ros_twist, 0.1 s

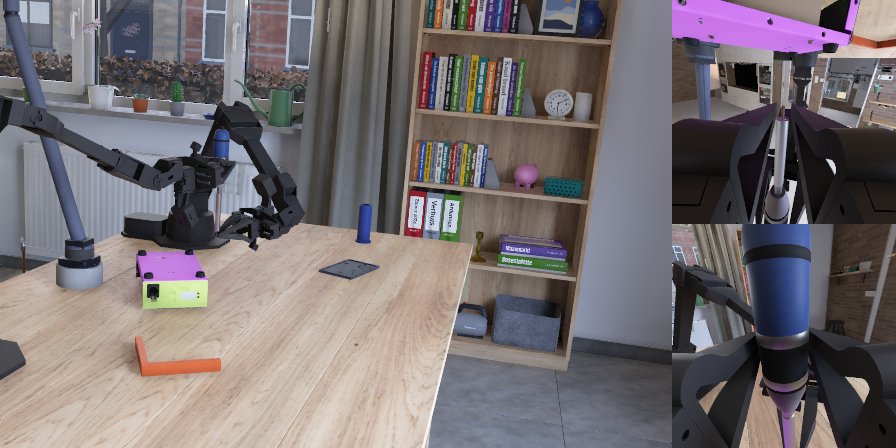R 307 76 1051, 41 91 8, 91 -41 0, 34. L 307 68 899, -57 -81 -10, 82 -58 0, 13. Camera 897 -1465 1298, -21 95 -22, 97 23 7

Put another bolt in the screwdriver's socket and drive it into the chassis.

right_twist: {linear: {x: 0.000, y: 0.000, z: 0.000}, angular: {x: 0.03, y: -0.01, z: 0.02}}
right_gripper: {position: 0.029}
left_twist: {linear: {x: 0.002, y: 0.004, z: 0.004}, angular: {x: -0.03, y: 0.02, z: 0.02}}
left_gripper: {position: 0.013}
